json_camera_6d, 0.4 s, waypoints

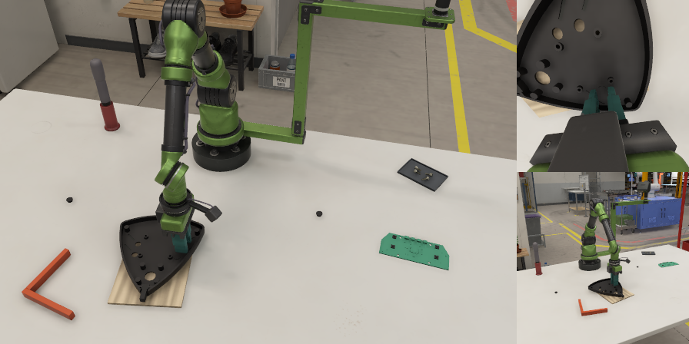R -175 165 1093, 0 74 67, 16 -66 73, 20. Camera 878, 0 -74 -67
{"arm": {"position": [-0.175, 0.165, 1.093], "rotation": [-0.986, -0.112, 0.121, 0.165, -0.659, 0.734], "gripper": 0.020}}

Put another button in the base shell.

{"arm": {"position": [-0.170, 0.148, 1.079], "rotation": [-0.987, -0.109, 0.118, 0.161, -0.659, 0.734], "gripper": 0.020}}
